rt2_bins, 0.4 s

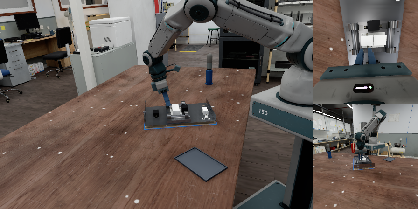R 320 -454 63, -21 12 -97, 48 88 0, 12. Base. Camera 864 394 497, -45 -80 -40, -85 52 -7

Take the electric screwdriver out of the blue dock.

0 108 98 146 126 121 181 210 128 128 128
